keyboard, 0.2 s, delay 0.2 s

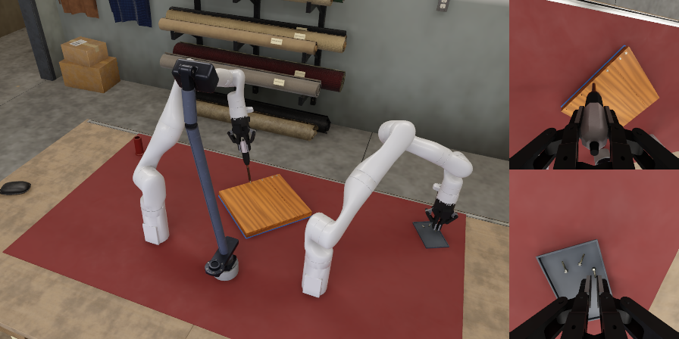R 772 1273 1328, 0 100 0, 98 0 -19, 8. L -30 1108 1642, 17 96 -21, 93 -22 -28, 29. Camera 2074, 1 60 80, 100 -1 0

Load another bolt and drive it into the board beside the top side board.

L> d8 r2 s11 i3 j3 x14
